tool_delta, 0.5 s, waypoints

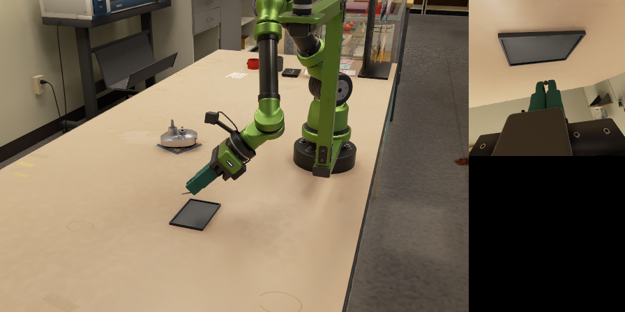R -87 504 961, -74 67 -3, -2 -7 -100, 6. Camera 576, 0 41 91, 100 0 0

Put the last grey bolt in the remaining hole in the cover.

R450394476510542552498
